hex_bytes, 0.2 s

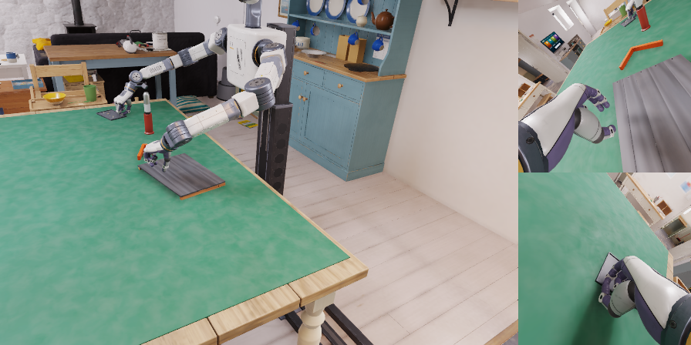R -707 731 1994, 0 100 0, -61 0 -80, 0, tips 18 45 104, 19 54 106, 7 45 62, -11 43 56, -22 42 51. L -338 652 1256, -11 98 14, 83 17 -53, 36, tips 15 -21 125, 23 -72 125, 6 -73 126, -10 -40 66, -21 -39 60. Base. Camera 733, 3 46 89, 100 -6 0

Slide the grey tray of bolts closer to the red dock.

84771C8237F47F6710FFF8008008007F87F3808800800800800800800800800800800800800800800800A08800800800800800800800800800800800800800800800800800800
